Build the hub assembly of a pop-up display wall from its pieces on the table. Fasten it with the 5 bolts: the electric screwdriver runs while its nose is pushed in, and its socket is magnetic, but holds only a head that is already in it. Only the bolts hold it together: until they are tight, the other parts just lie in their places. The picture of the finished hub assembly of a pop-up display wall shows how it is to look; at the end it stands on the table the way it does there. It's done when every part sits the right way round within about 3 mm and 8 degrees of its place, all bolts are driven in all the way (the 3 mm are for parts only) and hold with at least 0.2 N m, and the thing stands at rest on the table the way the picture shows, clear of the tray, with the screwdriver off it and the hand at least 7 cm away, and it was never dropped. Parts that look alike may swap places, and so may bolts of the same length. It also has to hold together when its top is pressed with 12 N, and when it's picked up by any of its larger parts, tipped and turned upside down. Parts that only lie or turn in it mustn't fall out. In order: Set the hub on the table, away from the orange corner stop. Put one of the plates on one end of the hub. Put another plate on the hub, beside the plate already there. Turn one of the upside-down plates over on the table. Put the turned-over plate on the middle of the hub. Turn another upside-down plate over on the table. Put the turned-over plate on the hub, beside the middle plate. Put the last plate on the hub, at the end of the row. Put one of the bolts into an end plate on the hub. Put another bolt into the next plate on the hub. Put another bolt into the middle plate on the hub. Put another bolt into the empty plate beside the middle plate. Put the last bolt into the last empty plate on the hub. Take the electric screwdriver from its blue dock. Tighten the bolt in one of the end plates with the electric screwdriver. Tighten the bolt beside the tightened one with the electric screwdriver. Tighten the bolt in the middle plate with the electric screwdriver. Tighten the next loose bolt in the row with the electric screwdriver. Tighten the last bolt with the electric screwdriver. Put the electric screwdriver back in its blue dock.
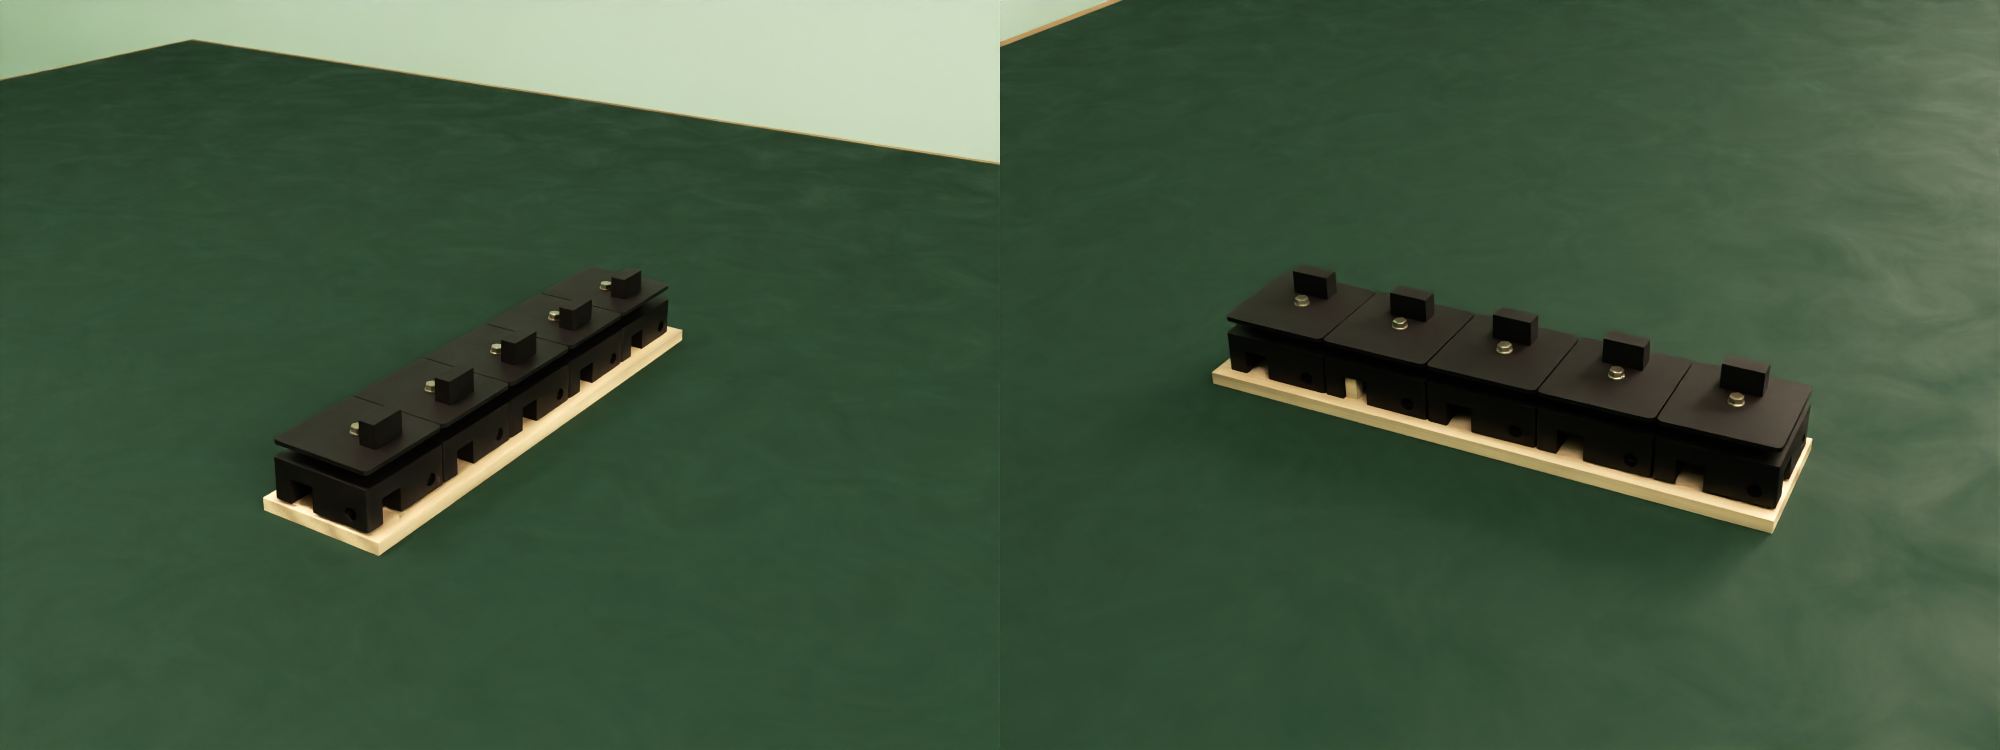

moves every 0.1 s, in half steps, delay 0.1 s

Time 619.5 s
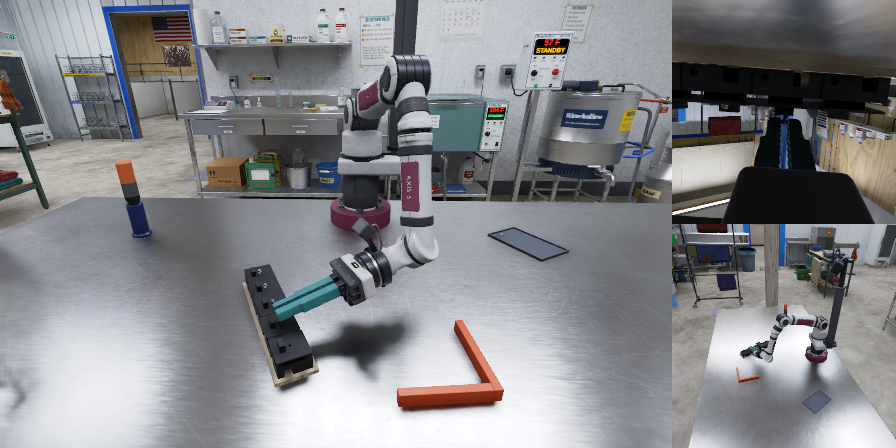C523 R480580348410520462538497408006

hold
R500504500
R500504500
R500504500
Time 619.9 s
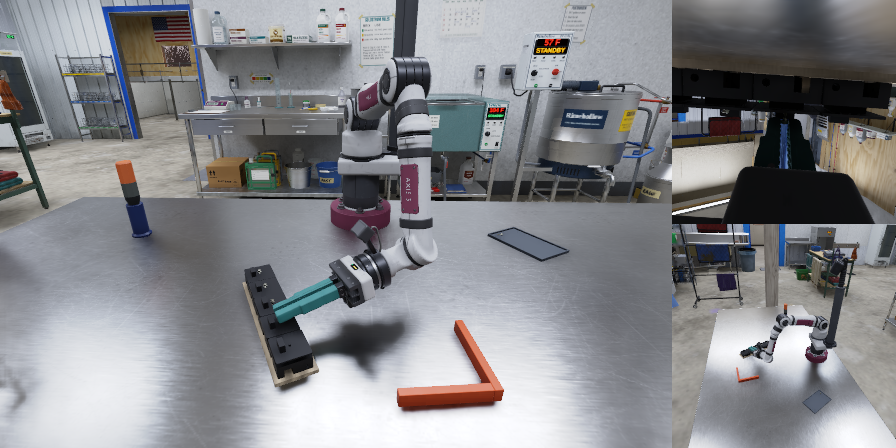C523 R480581348410520462538497407006

R500504500
R500504500
hold
hold
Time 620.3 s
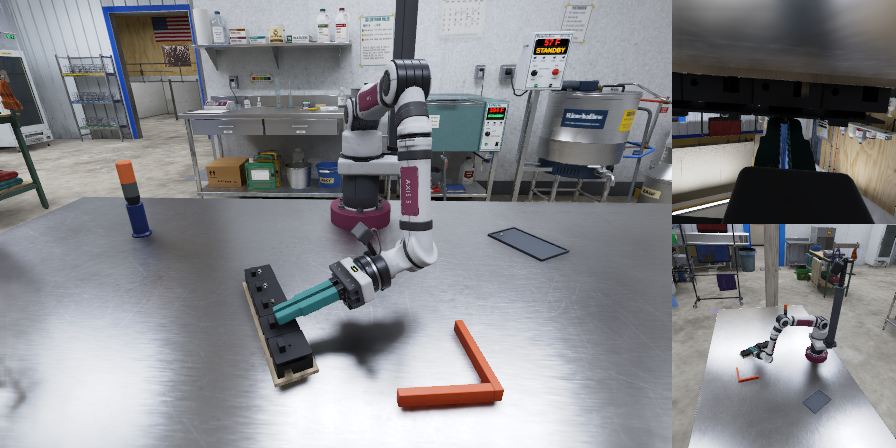C523 R480582348410520462538497408006

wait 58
R500502502
R502502502
R502504500
hold
R502502500
